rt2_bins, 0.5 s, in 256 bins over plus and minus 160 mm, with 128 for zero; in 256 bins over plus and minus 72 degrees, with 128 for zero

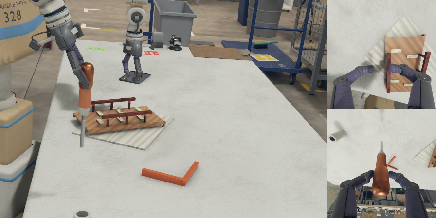R 439 -315 317, 41 14 -90, -36 93 -2, 29, tips 0 -24 145, 0 22 146. L 374 286 131, 0 1 -100, 68 -73 -1, 30, tips 0 23 130, 0 -23 131. Base. Camera 909 -1479 739, -21 91 -36, 96 26 9

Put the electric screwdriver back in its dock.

0 127 131 129 128 128 128 227 128 128 128 128 128 128 127 130 128 128 128 128 195 128 128 128 128 128 128 128 128 128
